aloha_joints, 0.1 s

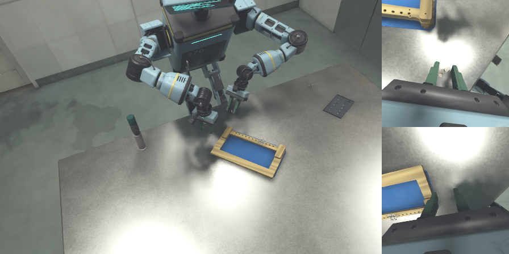R joints 139 29 -123 92 107 -67 105, 554 -172 91, 1 -1 -100, -77 -64 0, 39. L joints 107 35 -103 123 47 -51 41, 431 14 24, 28 -50 -82, -87 -49 0, 30. Torso joints 362. Base. Camera 1464 -437 1197, -65 13 -75, 33 93 -12
[1.871, 0.610, -1.793, 2.154, 0.825, -0.887, 0.715, 0.27, 2.418, 0.499, -2.143, 1.600, 1.862, -1.162, 1.839, 0.35, 0.362, 0.000, 0.000, 0.000]

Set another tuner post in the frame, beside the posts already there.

[1.869, 0.610, -1.793, 2.153, 0.823, -0.886, 0.715, 0.00, 2.418, 0.500, -2.143, 1.601, 1.861, -1.161, 1.838, 0.35, 0.362, 0.000, 0.000, 0.000]
